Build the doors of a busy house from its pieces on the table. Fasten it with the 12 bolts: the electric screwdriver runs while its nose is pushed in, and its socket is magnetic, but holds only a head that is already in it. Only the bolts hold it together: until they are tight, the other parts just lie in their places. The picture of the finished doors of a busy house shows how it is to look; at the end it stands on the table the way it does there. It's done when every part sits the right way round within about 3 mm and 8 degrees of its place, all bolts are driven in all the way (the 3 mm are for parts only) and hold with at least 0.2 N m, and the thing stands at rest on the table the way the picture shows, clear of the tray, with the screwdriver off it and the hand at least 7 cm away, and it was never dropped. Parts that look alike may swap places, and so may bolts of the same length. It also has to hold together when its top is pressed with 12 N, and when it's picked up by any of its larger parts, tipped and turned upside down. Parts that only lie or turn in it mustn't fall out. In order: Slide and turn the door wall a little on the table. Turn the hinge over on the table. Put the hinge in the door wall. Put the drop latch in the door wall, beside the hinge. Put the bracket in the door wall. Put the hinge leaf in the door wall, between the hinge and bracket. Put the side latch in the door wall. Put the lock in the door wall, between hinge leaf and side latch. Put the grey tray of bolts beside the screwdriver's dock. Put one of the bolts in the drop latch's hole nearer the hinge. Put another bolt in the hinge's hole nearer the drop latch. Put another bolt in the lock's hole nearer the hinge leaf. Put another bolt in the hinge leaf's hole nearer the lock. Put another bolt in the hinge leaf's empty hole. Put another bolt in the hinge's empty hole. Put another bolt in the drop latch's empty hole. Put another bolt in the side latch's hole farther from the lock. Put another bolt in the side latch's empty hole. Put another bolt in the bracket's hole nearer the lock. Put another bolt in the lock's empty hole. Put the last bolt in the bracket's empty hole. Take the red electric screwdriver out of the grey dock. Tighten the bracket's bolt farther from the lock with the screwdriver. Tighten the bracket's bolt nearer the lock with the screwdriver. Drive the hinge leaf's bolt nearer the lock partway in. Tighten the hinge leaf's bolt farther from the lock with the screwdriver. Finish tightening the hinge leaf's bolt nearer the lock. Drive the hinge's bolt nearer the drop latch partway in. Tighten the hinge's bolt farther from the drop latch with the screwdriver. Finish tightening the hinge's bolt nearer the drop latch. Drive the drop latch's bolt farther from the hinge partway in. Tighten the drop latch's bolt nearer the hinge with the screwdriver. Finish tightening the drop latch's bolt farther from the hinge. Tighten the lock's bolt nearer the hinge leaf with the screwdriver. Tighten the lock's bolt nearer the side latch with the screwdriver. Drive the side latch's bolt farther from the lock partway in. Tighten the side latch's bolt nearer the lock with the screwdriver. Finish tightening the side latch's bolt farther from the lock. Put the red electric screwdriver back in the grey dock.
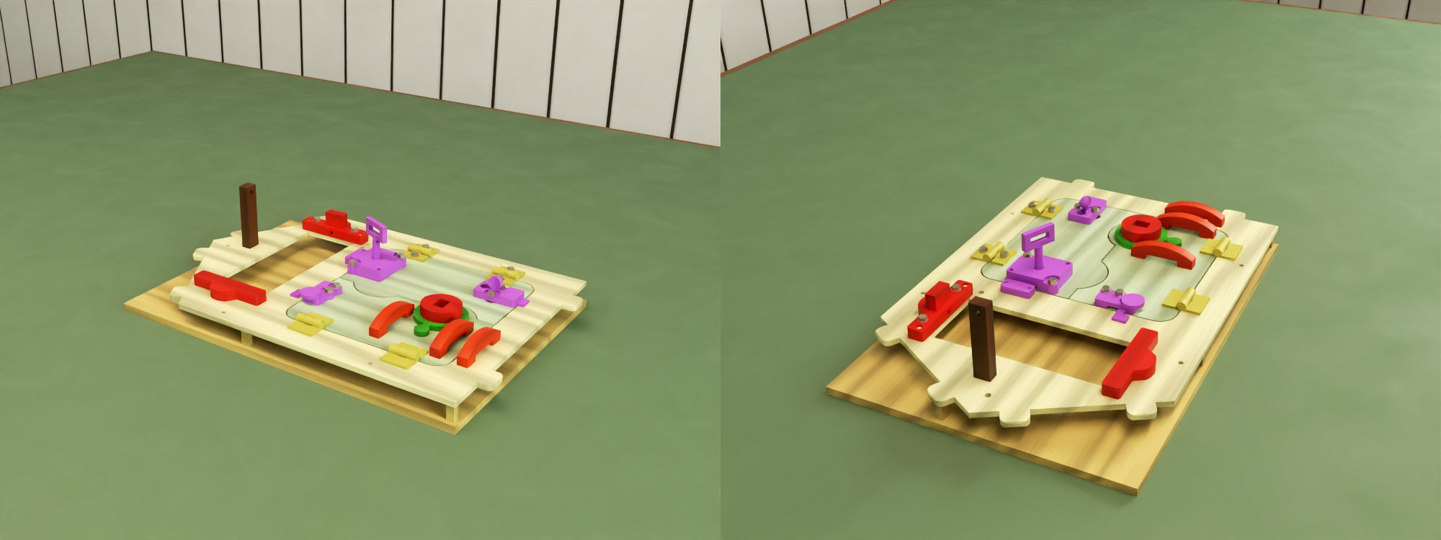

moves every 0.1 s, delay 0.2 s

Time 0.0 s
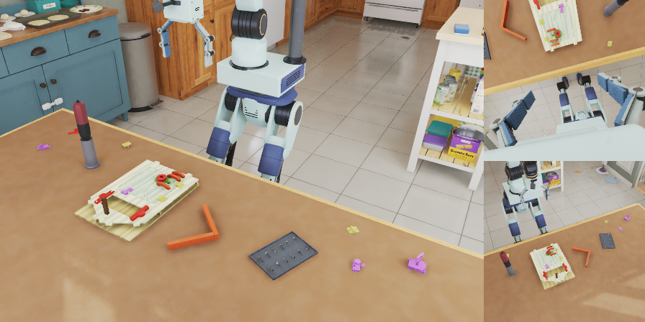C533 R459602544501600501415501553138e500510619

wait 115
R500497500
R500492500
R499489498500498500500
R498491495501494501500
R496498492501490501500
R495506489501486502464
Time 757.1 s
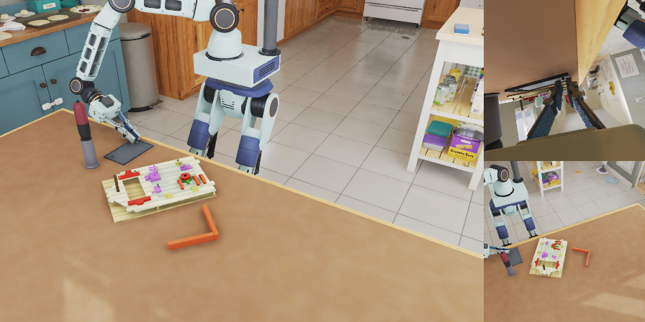C533 R400685581572546449558501582012e395580638

R499500498500495500500
R499500499500495500500
R499500498500495500500
R499500498500495500500
R499501498500496500500
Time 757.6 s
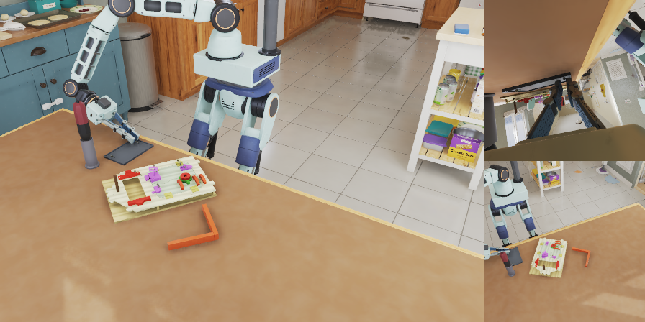C533 R399685580577547456549500587012e395583633

R499500498500496500500
R499500498499495500500
R499500498499495499500
R498498498500496499500
R498493499
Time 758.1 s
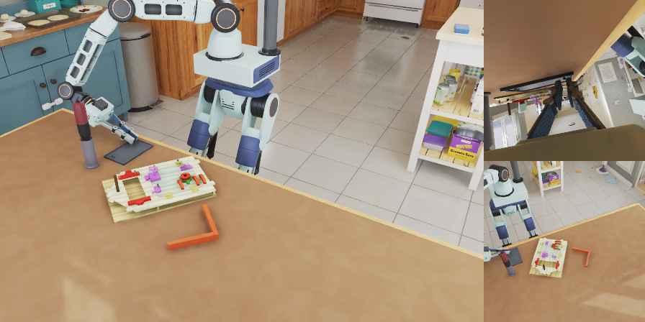C533 R399685579580546462542501591012e395586630

R496490501
R493490502
R492491502500500500528
R492493503
R494496502
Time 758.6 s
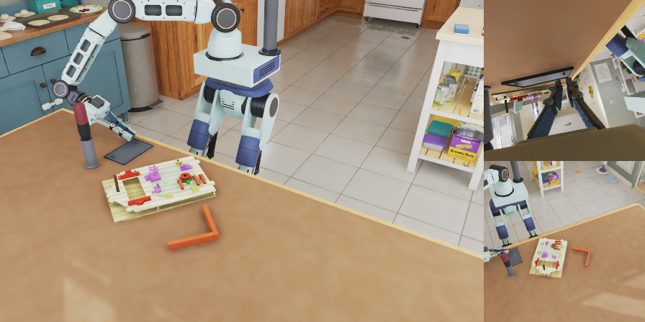C533 R396682579582546465539500592012e396586629

R498499501
hold
hold
hold
hold
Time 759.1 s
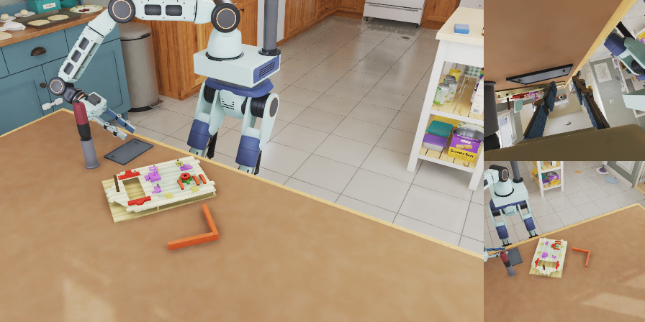C533 R394680580582546465539500592040e396586630

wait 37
R500500500500500500470
R501502500500501500500
R502504500500502500500
R503504500500502500500
R503504500500502500500
R503504500500502500500
R503504500
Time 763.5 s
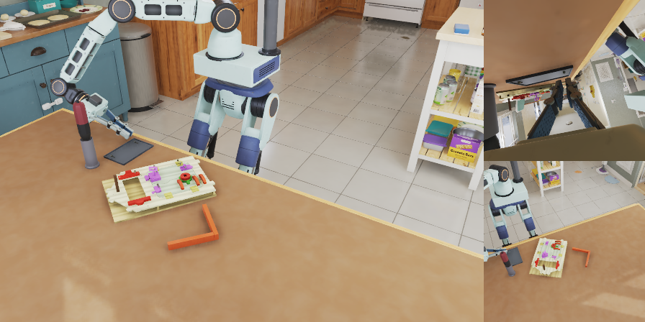C533 R395681580581546464541500591011e395586630

R504504500500502501500
R504504500e499499507
R502503501500501500500
R502503501
R503503499
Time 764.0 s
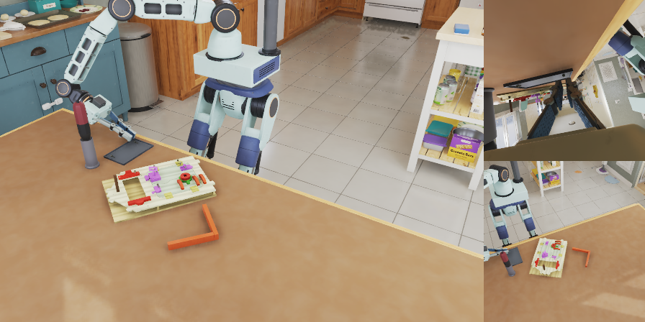C533 R397683580580546461544500590010e395585632

R503505499
R503505499
R503504500
hold
hold
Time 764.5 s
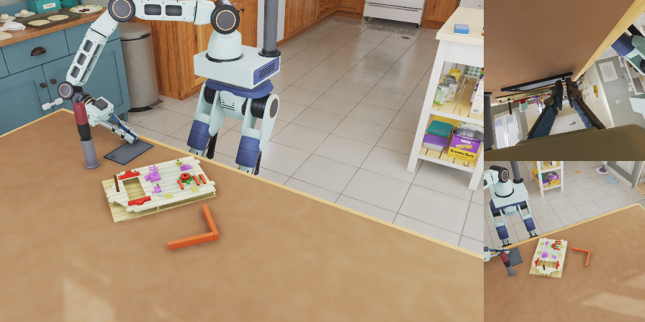C533 R398685580580546461544500590010e395586633

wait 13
R501501499
hold
R501501499
R501501499
R501502500
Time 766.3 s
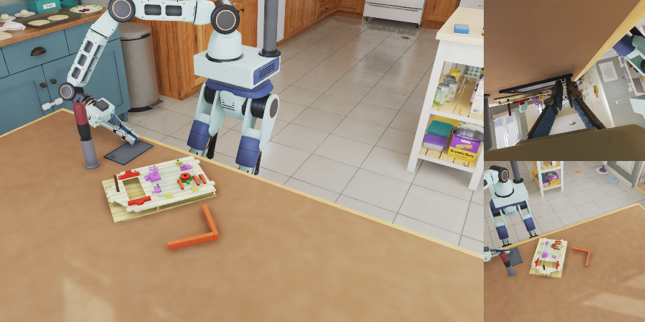C533 R399686579580546461544500590010e395587632

R501502500
hold
hold
R501501500
R501501500500500500497
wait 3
R500501500500500500497
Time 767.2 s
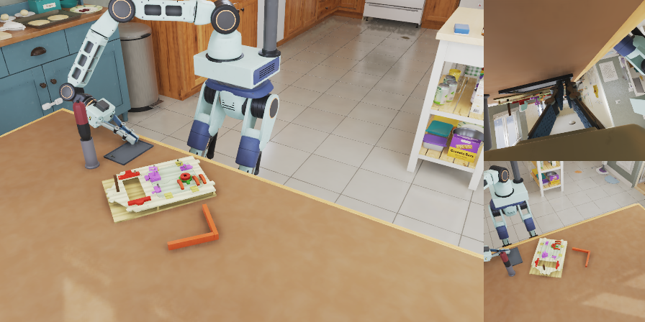C533 R400686579580546460544501590007e395587632

hold
hold
hold
hold
Re501497492
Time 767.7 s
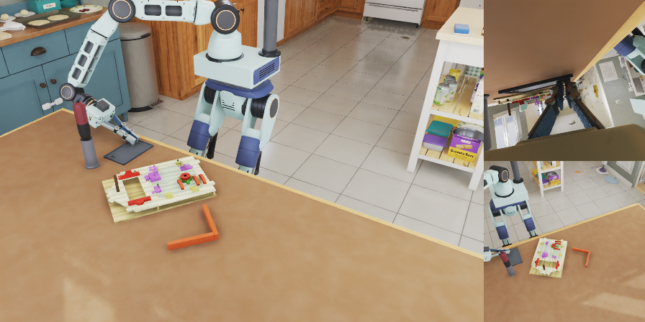C533 R400686579580545460544501590006e395587633

hold
hold
hold
hold
hold
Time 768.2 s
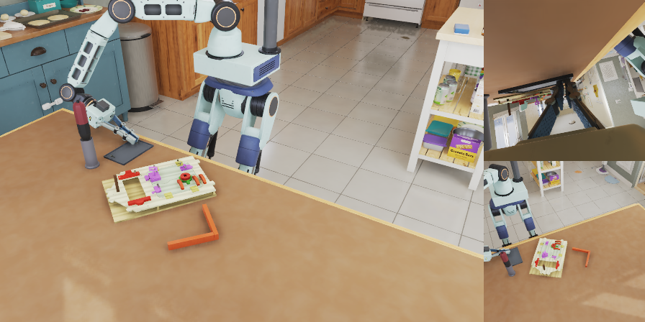C533 R400686579580545460544501590006e395586630

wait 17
R500500501
R500496501
R500489500
R501481498501501501500
R503475495502500503500
R506469487505500507500
R509465478507500510500
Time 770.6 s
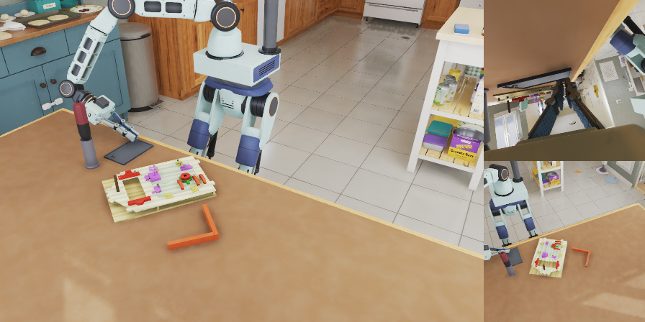C533 R400682579579546460545500589006e396581631

R511469473508500513500
R511476472509501514500
R512481471510501514500
R513484470510501514500
R513488469509501514500
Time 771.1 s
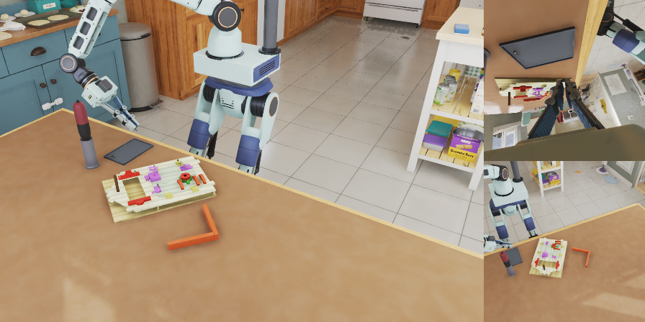C533 R405665567567566467546498589006e408553622

R512490469509502515500
R513492469509502515500
R516493469509501515500
R515495470509501515500
R514496469509502515500
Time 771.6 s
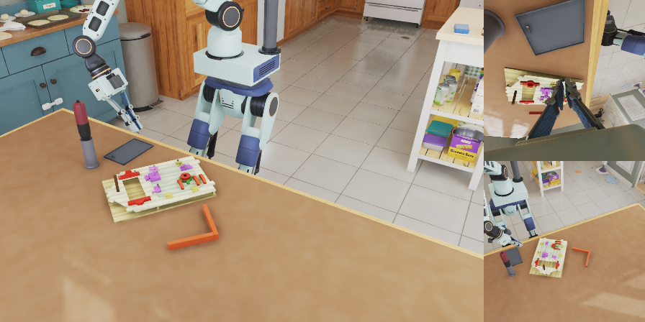C533 R412659551545587479549495587006e427537608

R514497468509502515500
R514499469509501515500
R513501470508501516500
R514504470508502516500
R514507470508502516500
